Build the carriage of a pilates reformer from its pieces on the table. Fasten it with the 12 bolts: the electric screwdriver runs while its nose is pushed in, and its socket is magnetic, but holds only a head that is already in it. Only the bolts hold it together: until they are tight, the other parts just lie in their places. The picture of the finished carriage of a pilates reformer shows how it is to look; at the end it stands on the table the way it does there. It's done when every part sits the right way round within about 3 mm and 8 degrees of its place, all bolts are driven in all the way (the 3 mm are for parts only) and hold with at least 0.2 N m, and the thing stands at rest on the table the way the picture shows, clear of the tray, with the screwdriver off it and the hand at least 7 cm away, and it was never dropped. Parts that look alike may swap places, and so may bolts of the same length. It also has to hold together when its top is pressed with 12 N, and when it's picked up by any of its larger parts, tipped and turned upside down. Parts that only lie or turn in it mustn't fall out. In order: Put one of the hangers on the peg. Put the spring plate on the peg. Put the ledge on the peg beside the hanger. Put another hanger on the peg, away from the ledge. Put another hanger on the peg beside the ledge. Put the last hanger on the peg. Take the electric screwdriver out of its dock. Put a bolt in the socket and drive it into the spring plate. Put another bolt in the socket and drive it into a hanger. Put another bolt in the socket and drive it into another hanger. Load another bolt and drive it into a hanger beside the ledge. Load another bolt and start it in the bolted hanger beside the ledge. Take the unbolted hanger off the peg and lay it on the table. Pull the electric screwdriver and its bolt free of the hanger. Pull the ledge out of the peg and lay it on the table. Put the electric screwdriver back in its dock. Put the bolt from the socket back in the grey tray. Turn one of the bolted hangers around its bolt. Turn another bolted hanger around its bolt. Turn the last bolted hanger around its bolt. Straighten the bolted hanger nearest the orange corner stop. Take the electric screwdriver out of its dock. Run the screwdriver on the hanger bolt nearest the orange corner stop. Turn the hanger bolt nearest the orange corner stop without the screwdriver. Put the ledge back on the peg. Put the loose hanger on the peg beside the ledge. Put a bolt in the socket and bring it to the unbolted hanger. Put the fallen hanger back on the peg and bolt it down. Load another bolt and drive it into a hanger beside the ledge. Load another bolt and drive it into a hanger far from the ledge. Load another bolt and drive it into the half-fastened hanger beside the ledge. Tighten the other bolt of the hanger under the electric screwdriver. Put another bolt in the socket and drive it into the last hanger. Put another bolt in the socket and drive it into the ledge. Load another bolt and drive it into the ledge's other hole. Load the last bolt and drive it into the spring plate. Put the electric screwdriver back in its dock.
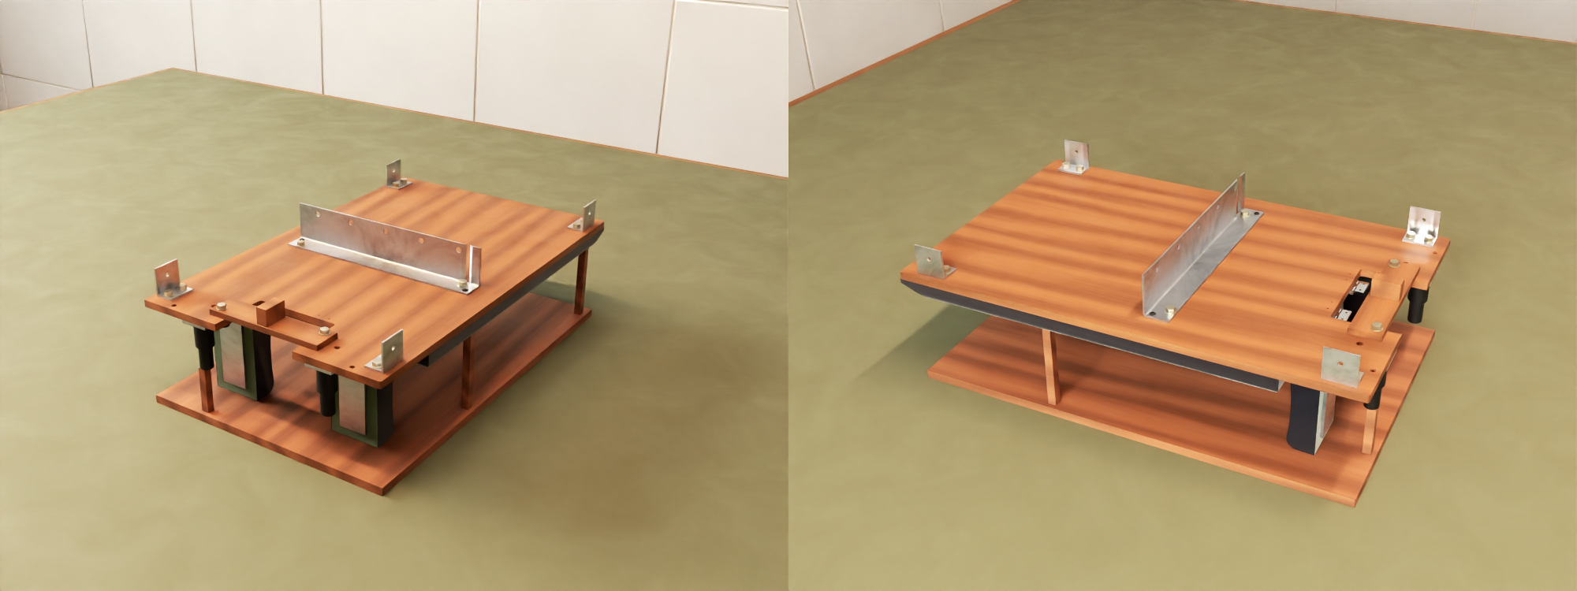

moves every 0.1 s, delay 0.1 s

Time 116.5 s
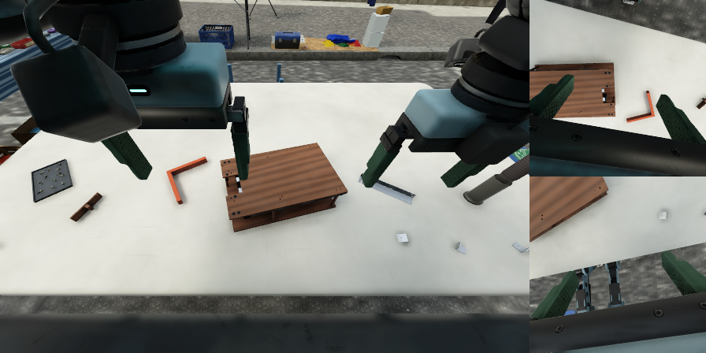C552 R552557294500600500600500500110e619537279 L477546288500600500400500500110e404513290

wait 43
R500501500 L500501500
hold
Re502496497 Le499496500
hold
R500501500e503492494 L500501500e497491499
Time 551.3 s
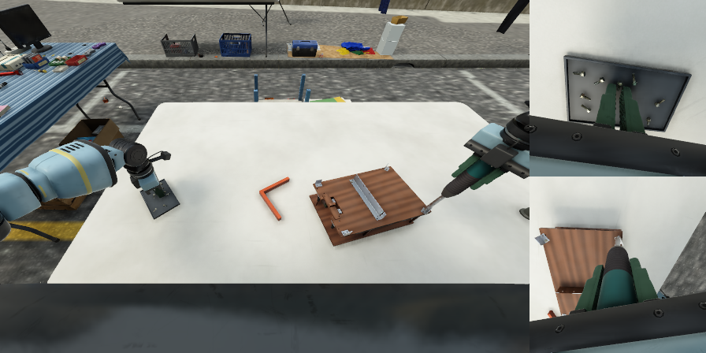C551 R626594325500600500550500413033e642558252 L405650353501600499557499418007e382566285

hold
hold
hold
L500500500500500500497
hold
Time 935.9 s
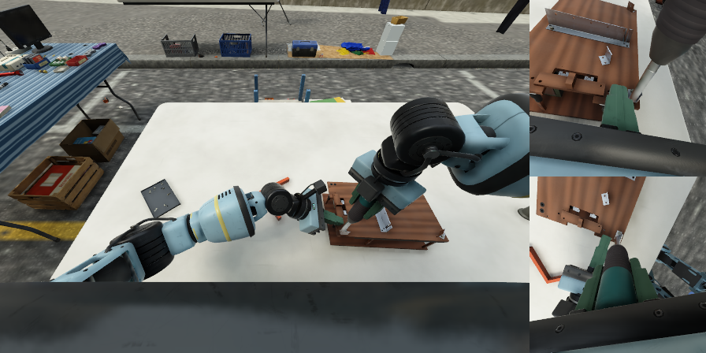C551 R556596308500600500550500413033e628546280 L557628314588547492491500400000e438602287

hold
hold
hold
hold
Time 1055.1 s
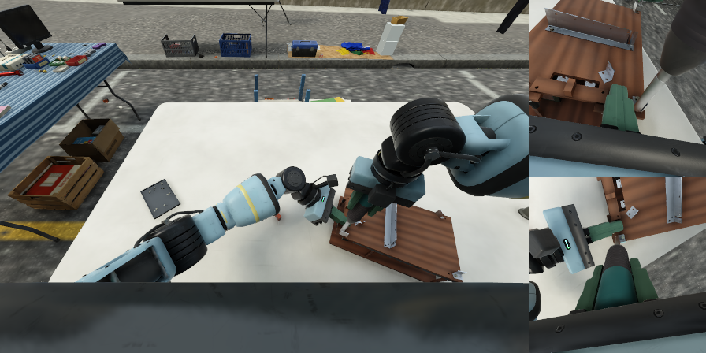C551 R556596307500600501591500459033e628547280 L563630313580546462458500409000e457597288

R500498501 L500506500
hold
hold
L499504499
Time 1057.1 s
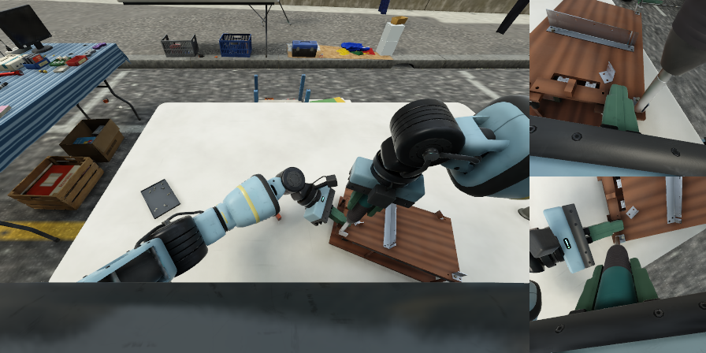C551 R556596307500600501591500459033e628547281 L563630313581545462458500409000e457597288

hold
hold
R503498500501500501500
R504498500501500502500 L499507500
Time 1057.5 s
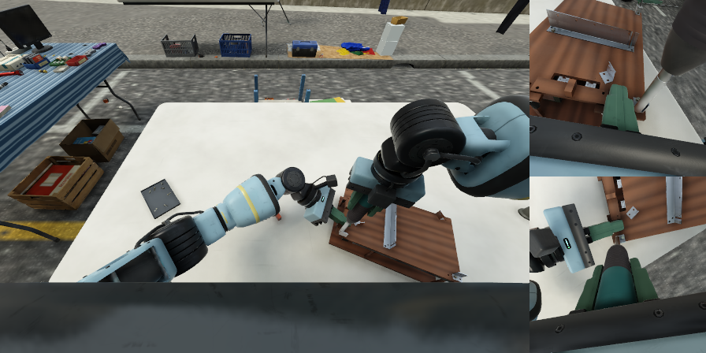C551 R556596307500600501591501459033e629547280 L563630313581545462458500409000e457597288

R506498499502500503500
R507498498502500504500
hold
R505500499
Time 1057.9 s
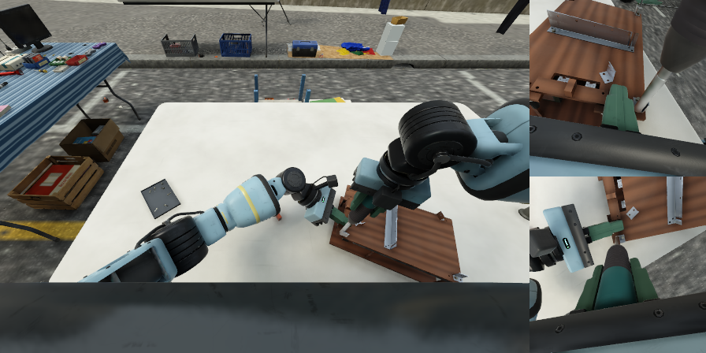C551 R558596306498600502591503459033e631547278 L563630313581545462458500409000e458597288

R504499500
R504499500 L498508501
R504498500
hold
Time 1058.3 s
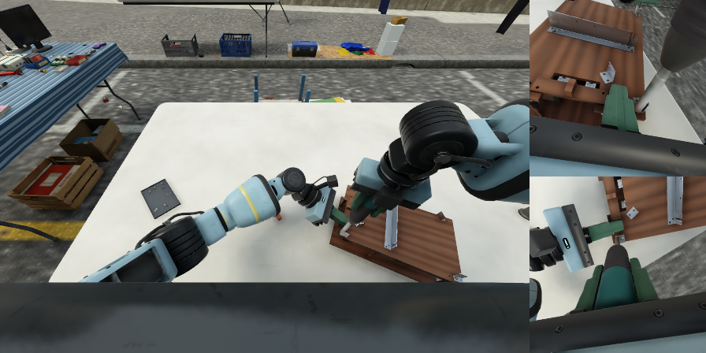C551 R558596307498600502591502459033e630547278 L564630313581545462458500409000e458597288

R504499499501501503500
hold
R504499499501500503500
R506499498502500505500
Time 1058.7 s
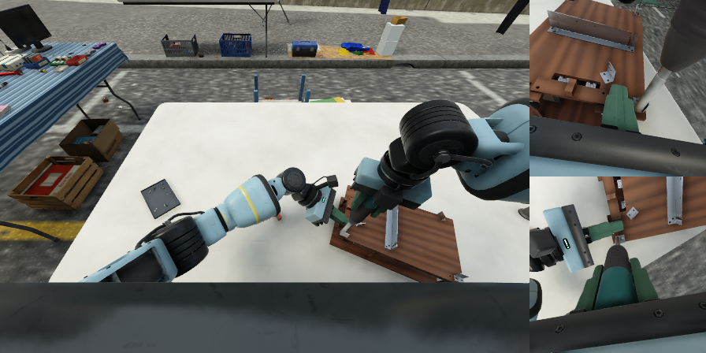C551 R558596307498600502591503459033e631547277 L564630312581544462458500409000e458597288

R508500497502501506500 L497510501
R509500497502501506500
R507500498502500505500
hold
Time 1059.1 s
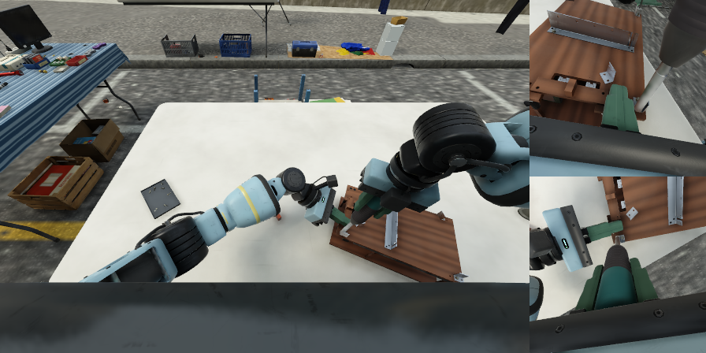C551 R559596306493600504591508459033e634547273 L563630313581544462458500409000e457598288

L497510502
hold
hold
hold
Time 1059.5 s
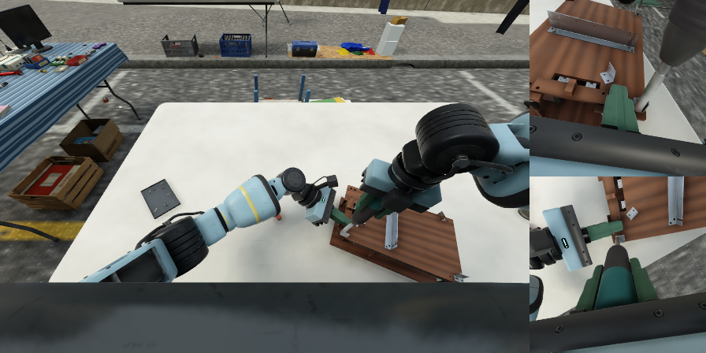C551 R560596306492600504591508459033e634547273 L564630313581544462458500409000e458598288

hold
hold
R504500499
R506500499502501504500 L497511502
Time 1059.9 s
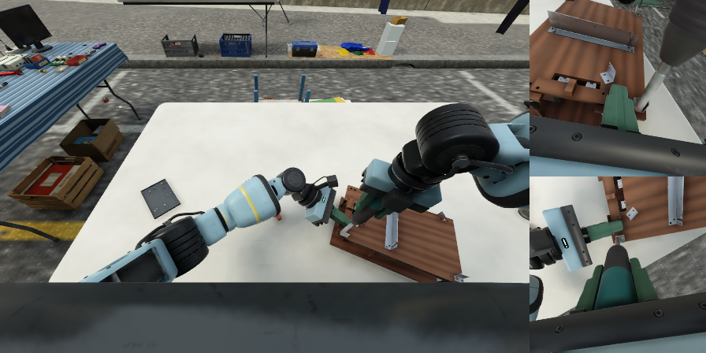C551 R560596306492600504591509459033e634547272 L564630313581544462458500409000e458598288

R507500498502501505500
R508501498502500505500
R508501498502500505500
hold
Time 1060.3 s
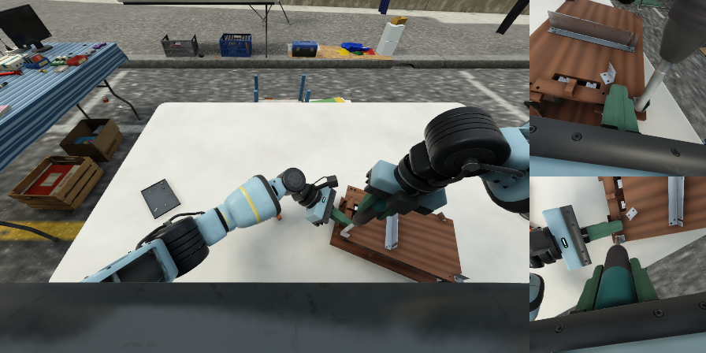C551 R562596305488599506590513460033e637548268 L564630313581544462458500409000e458598288

hold
hold
hold
hold
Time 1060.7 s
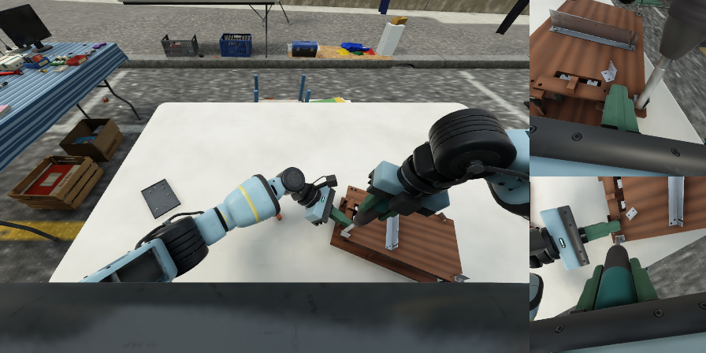C551 R562596305489599506591513459033e637548268 L563630313581544462458500409000e458597288

hold
hold
hold
hold
